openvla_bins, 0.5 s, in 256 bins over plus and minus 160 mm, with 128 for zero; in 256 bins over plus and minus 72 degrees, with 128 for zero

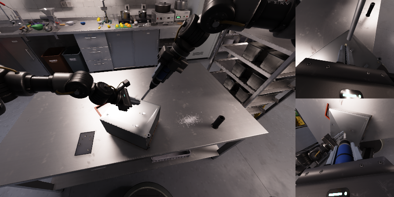R 49 -92 495, -49 59 64, 87 33 36, 37. L -57 21 612, 64 19 74, 33 80 -50, 2. Base. Camera 1497, 0 -68 -73

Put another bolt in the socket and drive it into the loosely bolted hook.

122 132 136 128 128 128 1 128 128 128 128 128 128 0 128 128 128
